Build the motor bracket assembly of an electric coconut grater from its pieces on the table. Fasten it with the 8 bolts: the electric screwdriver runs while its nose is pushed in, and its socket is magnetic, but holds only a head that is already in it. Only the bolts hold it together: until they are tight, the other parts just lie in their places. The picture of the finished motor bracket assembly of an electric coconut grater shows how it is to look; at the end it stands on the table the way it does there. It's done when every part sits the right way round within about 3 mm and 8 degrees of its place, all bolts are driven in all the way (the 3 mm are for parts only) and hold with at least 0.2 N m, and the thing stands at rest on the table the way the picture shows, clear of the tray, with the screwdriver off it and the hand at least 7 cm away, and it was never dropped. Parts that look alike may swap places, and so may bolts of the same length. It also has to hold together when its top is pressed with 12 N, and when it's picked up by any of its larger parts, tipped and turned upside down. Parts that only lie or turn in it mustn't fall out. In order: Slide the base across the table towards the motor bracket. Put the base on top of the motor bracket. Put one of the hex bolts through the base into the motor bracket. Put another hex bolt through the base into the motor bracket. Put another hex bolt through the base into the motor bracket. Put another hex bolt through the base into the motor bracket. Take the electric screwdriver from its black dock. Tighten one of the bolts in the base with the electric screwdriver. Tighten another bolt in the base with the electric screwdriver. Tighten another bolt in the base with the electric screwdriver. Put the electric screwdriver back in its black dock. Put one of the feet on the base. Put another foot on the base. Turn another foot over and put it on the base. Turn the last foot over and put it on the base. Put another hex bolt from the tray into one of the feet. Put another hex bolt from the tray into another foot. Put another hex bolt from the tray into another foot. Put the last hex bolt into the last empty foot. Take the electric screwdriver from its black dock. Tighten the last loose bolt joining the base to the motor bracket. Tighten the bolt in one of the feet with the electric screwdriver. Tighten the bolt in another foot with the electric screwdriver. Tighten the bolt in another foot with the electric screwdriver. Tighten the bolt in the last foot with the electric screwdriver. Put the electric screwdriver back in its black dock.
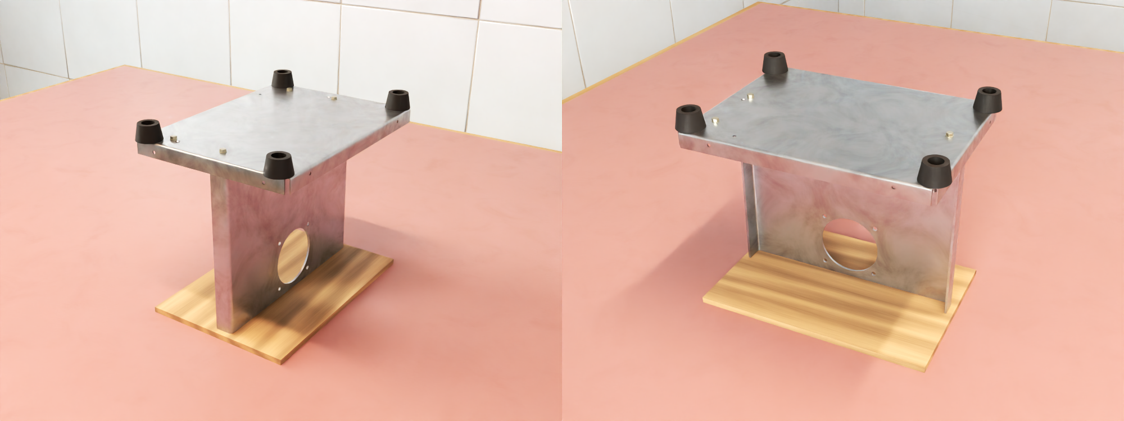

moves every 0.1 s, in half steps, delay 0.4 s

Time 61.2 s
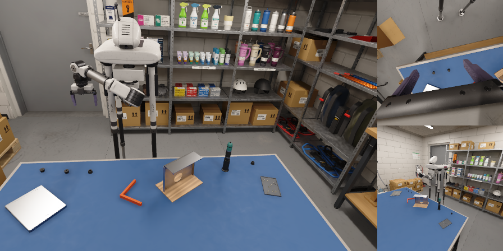C530 R357651547500600500599500513110e438622520

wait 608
R500494500
R500480500e500480500
R500464500e500462500
R500450500e500446500
R500446500e500444500
R500444500e500444500
R500454500e499452498
R500470500
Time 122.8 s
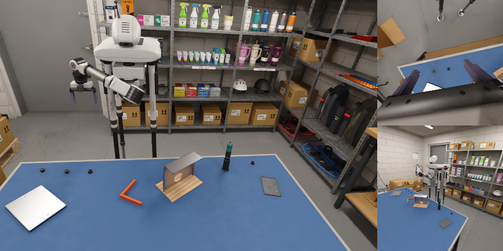C530 R357645547500600500599500513110e438615520

hold
hold
hold
hold
hold
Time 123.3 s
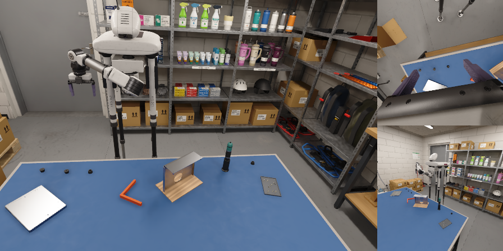C530 R357636547500600500599500513110e438606520

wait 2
B501498500
B502493500
B503487500
B505480500
B506474500
B508469500
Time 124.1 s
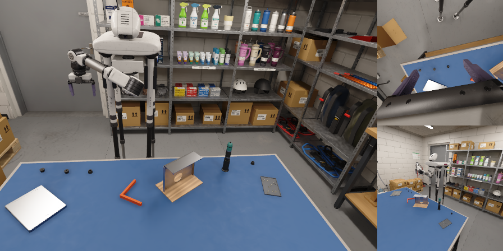C530 R357635546499600500599501513110e438606520

B509464500
B510460501
B510457501
B511456501
B511455500
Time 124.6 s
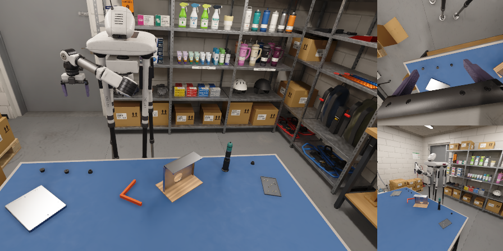C530 R346635542500600500599501513110e425606515

B512455500
B511456500
B511459500
B509462500
B509466500
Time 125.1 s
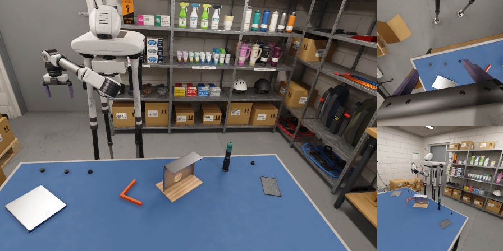C530 R325635534500600500599500513110e404606506

B507470501
B506475501
B504481500
B503488500
hold
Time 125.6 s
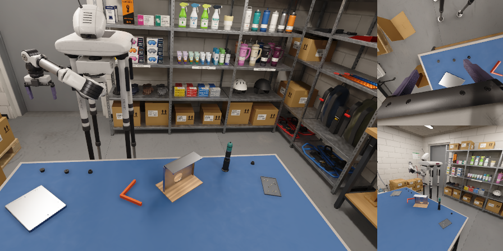C530 R306635526500600500599500513110e386606499

hold
hold
hold
hold
hold
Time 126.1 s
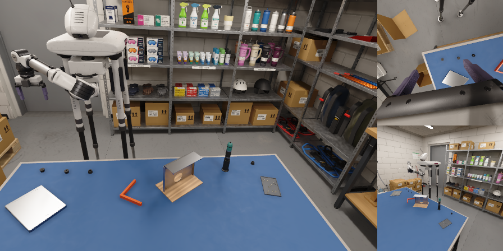C530 R300636523500600500599500514110e381606497

hold
hold
hold
hold
hold
hold
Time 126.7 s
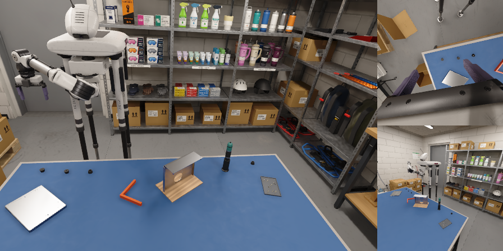C530 R300635523500600500599500514110e381606497

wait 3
R501504493500504500500
R501512482500508500500e511500504
R503528459500512500500e526502508
R504544437500514500500e533510509
R507560420500516500500e537516509
R510570412500516500500
R513574410500516500500e530544497
R512576408498516501500e528530503
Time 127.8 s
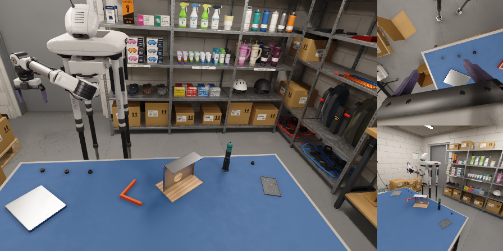C530 R301641516500600500600500506110e385607498

R511576405498516501500e522516505
R507574406498514501500
R503572408498514501500
R499570408498514501500
R500570405500514500500e487540486
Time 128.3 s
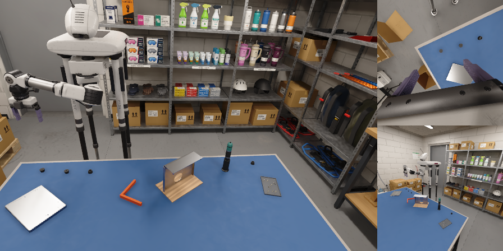C530 R303659494500600500600500492110e392615499

R504574403500514500500
R508576404497514499500
R509576405498514501500
R508572408498514501500e479536488
R505570407498514501500
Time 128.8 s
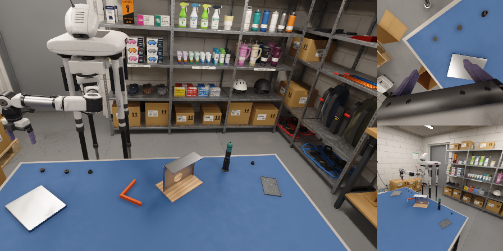C530 R304677470500600501598500480110e390625496

R503572408498514501500e465548486
R503578408498514501500
R503578406498514501500
R502572404497514499500
R503576408497514499500e434534487
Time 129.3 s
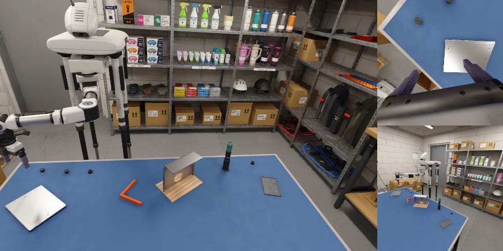C530 R306695447500600501595500468110e384636492

R504578410498516501500
R507578415498516501500
R503572421498516501500
R500556438498514501500
R496538458498512501500
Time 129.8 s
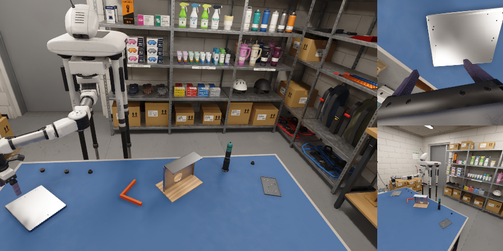C530 R308714424500600501590500456110e369647489

R497522479497508499500
hold
hold
hold
hold
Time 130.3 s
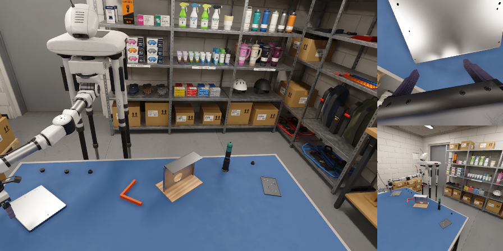C530 R308727411500600501584501446110e351653489

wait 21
R500502500
R500512500
R503524501501500502500
R503536501
R505540502
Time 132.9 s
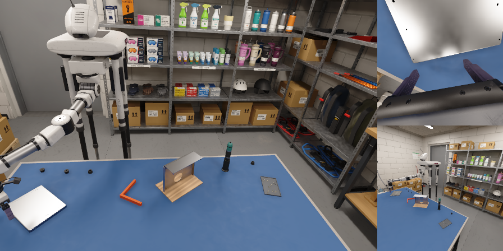C530 R308727411500600500584500446110e351653489

R504528509500502500500
R509514520500506500500
R513504533500512500500e568498499
R517504547500518500500
R522504556502526499500
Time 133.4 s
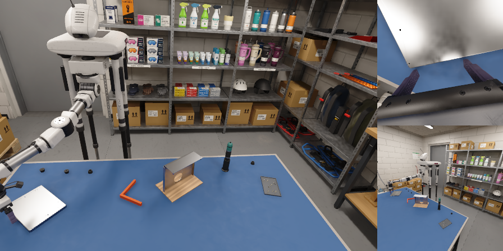C530 R309735411499600501584501446110e350657490

R522502562502530499500
R526500565502532499500e579494514
R529500566502530499500
R533500562502530499500
R536502558501532497500
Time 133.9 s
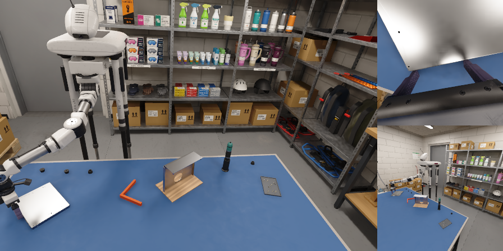C530 R312735422499600500574501433110e369658491

R539502555501532497500
R541502554501532497500
R544504552503532496500e555490523
R546502551503534496500
R551500547501534497500
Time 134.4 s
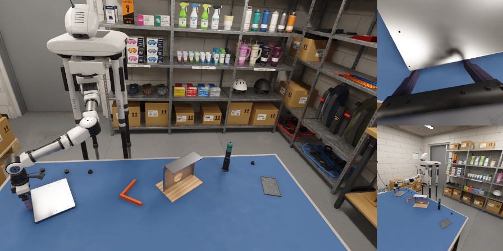C530 R320735437499600499554500416110e387657496

R551500543502532499500
R556500540502532499500
R560498538501532497500e553484533
R563500537501532497500
R564500534501530497500
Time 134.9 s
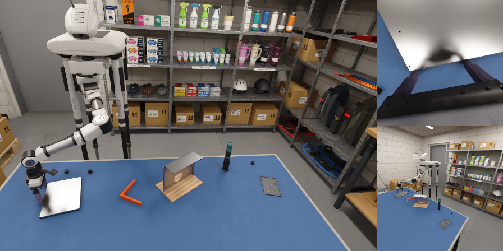C530 R330735448499600500530500405110e401655503

R564502532502530499500
R566500529500530500500e549482539
R566502522500532500500
R565502521499532498500
R562502515501530497500
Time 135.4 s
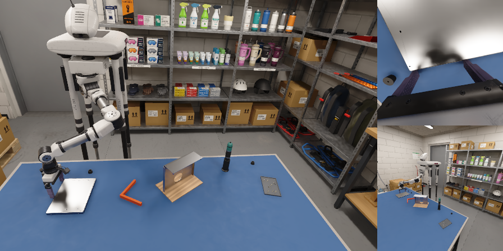C530 R345735458500600501504501400110e413653512

R561502513501528497500
R550502508500522500500
R536500505499516498500
R519500502
hold
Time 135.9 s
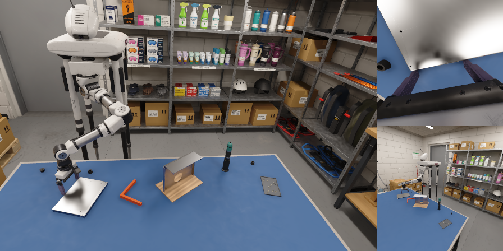C530 R359735463500600501478501402110e423649521

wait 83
R501500497
R495492498e498488496
R491482500
R491462500500494500500
R496454495500486500500
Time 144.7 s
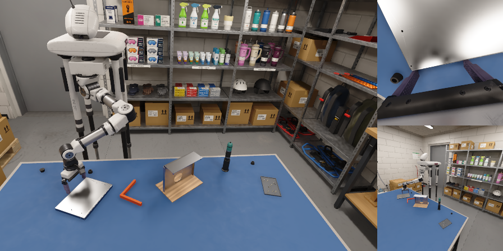C530 R364735464501600501471501404110e425649524

R501462479500470500500
R506480460500456500500
R510490440500444500500e480502476
R514492425500436500500
R518496416500430500500
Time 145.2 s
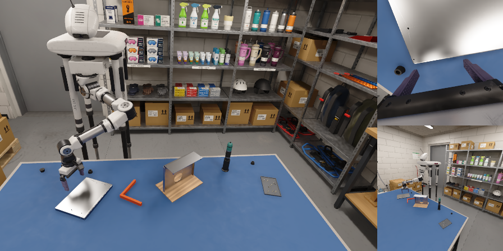C530 R363727462501600500481501402110e425645523

R520502411498426501500e462512460
R520504405497426499500
R521504402497426499500
R522504404500428500500
R522502410500430500500e443508454
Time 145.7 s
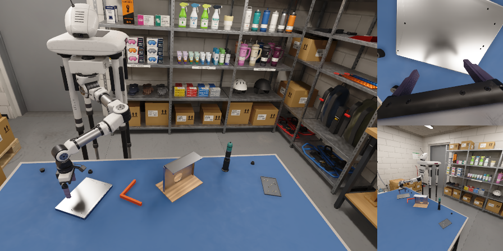C530 R367726444500600501536501407110e418647515

R518502421499436498500
R515502433497444499500
R511502453497454499500
R506508471497464499500
R501506484499476498500
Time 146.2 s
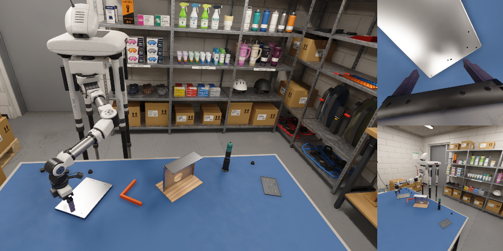C530 R372727422500600501583501445110e404650503

R498504492500486500500
hold
hold
hold
R502500499
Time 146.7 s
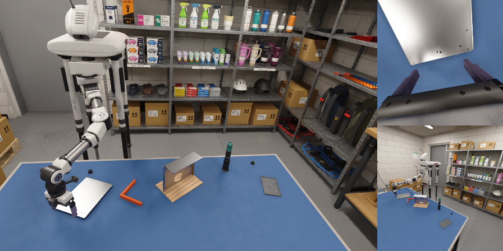C530 R373728414500600501596500471110e397652499

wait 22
R499512498
R499524498
R500538500
R503540501
R505532511
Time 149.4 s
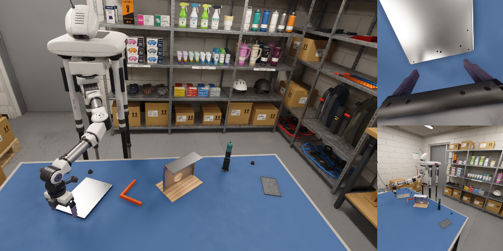C530 R373728414500600500596500471110e397652499

R505514520497502499500
R506504537497506499500
R507500552500510500500e555492534
R509500566503512501500
R511500572502514499500
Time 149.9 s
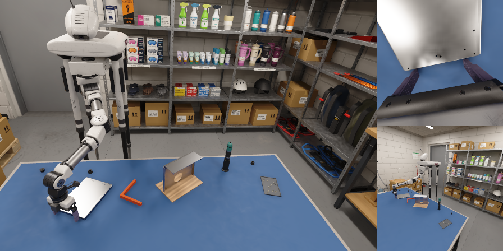C530 R374736416500600500596500471110e398656501

R513500571502514499500
R514502568502516499500e553490542
R515502566503516501500
R513504567503516501500
R518504571502514499500
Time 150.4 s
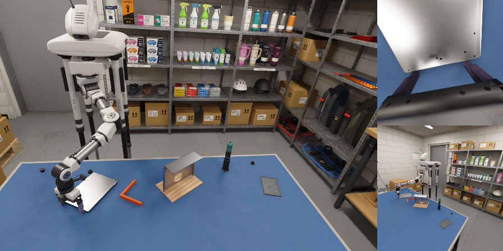C530 R376736430500600499592499461110e412655511

R520502572502514499500
R522502571502516499500e541488549
R523502569502516499500
R526500570504516498500
R526500570504516498500
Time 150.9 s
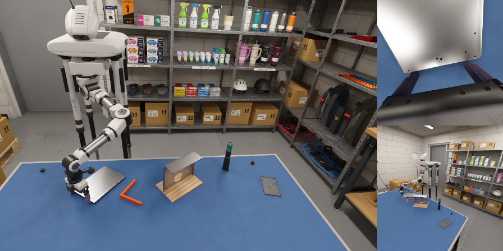C530 R379736446500600499587500450110e424654522

R527498567502514499500
R527498567502514499500e532484555
R530500565502514499500
R532504564502516499500
R533506562502516499500
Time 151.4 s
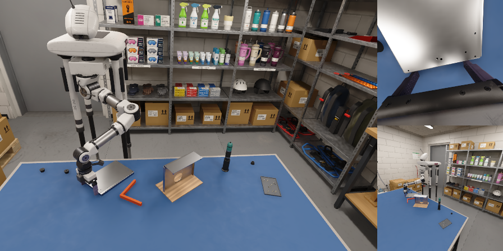C530 R385736462500600499580499440110e432651535

R534504559502514499500
R538502557502514499500e520480557
R540500558502516499500
R542498558500516500500
R542498558500514500500
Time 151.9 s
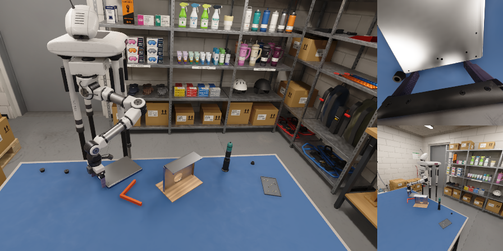C530 R392737477500600499572499430110e439649549

R546496556502514499500
R549498554502514499500
R550500552502514499500
R550502550502514499500
R549500548502516499500e503472554
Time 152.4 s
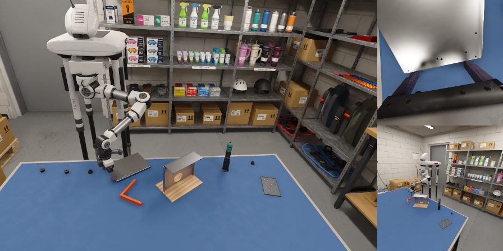C530 R401736492500600499562500422110e443644565

R549496548500516500500
R553496548500514500500
R555498547500514500500
R561496546501514497500
R561496546501516497500
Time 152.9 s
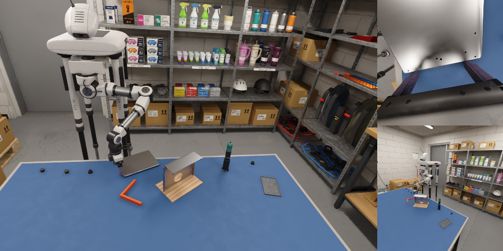C530 R413736504500600500552500414110e444638580

R560498543499516498500
R556502540500514500500
R546504534502512499500
R535504523502510499500
R521502512
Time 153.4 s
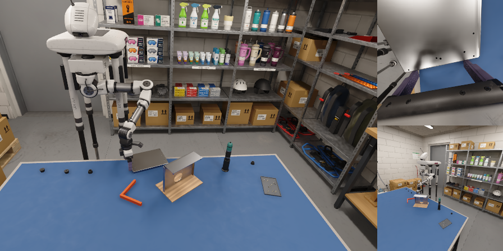C530 R426735515500600500541500409110e443634593

hold
R500500500
hold
hold
hold
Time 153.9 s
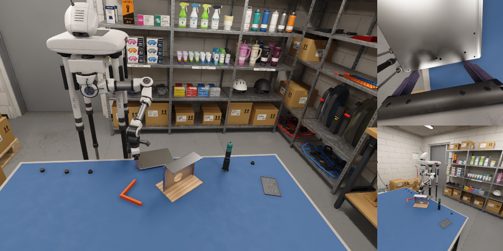C530 R433736520500600501535501406110e442632598

hold
hold
hold
hold
hold
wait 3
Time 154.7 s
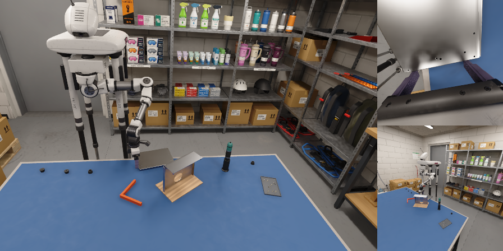C530 R433736520500600501535501406110e442632598

hold
hold
R500496500
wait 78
R500498500
R495494498
R491488495
R490476493
R493466494
R496466497
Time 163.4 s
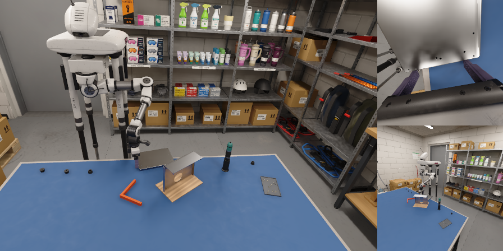C530 R433735520500600501535501406110e442632598

R499476498
R502488499
hold
hold
hold
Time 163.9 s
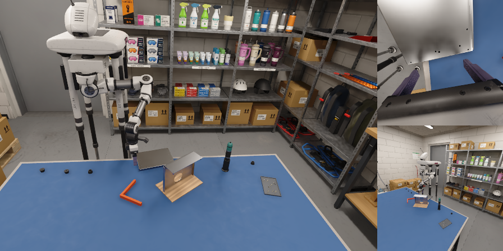C530 R431728519500600500535500406110e442628599

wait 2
B499501500
B495504500
B488509500
B480515500
B472521499
B465526499
R500500500 B459530499
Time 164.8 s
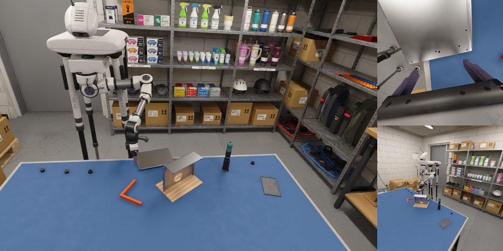C530 R432728520500600501535501406110e443627601

B454534499
B449538499
B445541499
B442543499
B440545498
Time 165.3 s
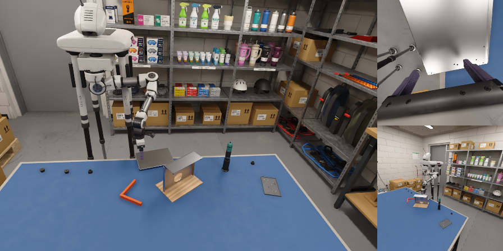C530 R441728538500600501534501406110e453628620

B439545498
B439545499
B440544499
B442544499
B445541499
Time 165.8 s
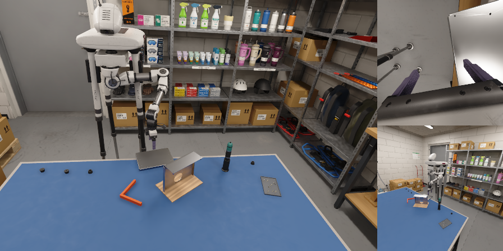C530 R458728568500600501534501406110e471628651

B449538499
B454534499
B459531499
B465526499
B472521499
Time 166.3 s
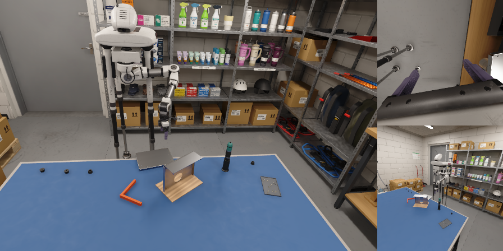C530 R475728600500600500534501406110e488628682

B479516499
B487510500
hold
hold
hold
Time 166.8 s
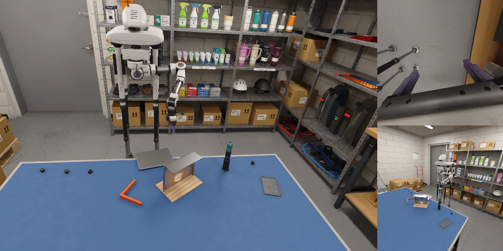C530 R486728619500600500533500406110e498628699

hold
hold
hold
hold
hold
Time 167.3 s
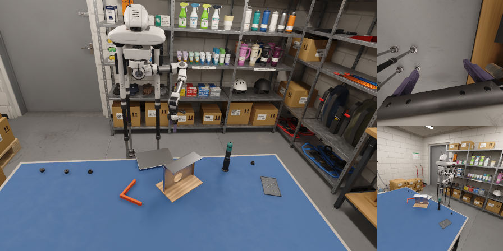C530 R487728621500600501533501406110e499628701

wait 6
R499494498500500500460
R498480496500500500460
R492466488500500500460
R478458466
R463462444495500498460
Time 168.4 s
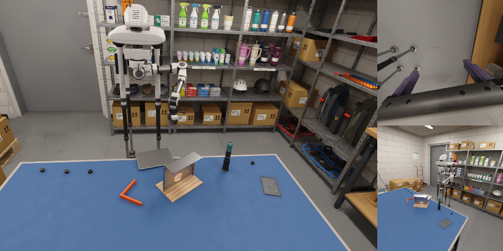C530 R487728621500600501533501406110e499627701

R453486423479500492460
R451512413463500486464
R449528405447500481500
R452532401438498476500
R454532400432500477500
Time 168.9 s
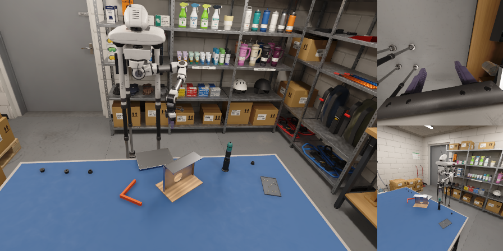C530 R481720611502600495534495406070e500625695

R459530402431500475500
R464528409431500475500
R463528416431498475500
R465526424431498475500
R465524430431500475500
